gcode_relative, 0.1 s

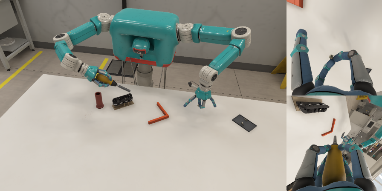R 493 -70 997, -25 80 -54, 13 59 80, 28, tips 0 -19 123, 21 0 122, 0 22 122, -21 0 122. L 397 428 869, 0 0 -100, -96 -29 0, 0, tips 0 7 111, 84 0 118, 0 -6 110, -84 0 118. Base. Camera 1302 339 1649, -74 -20 -64, -27 96 2

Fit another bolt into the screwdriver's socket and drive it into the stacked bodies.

T1 G91 G1 X0.0 Y0.0 Z0.0 A0.0 B0.0 C0.0 S13.2
T2 G91 G1 X6.5 Y-20.6 Z5.4 A-0.1 B0.1 C-2.8 S0.0
T2 M100 (thumb) 0.0 -0.9 -0.6
